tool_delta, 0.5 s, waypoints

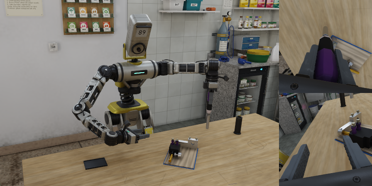R 31 658 1350, 81 13 57, 58 1 -82, 60. L 409 497 1444, 0 100 0, -8 0 -100, 27. Base. Camera 779, 0 30 95, 100 -1 0

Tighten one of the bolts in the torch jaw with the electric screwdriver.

R500500500500499500500 L437553520500500500473 B500500500
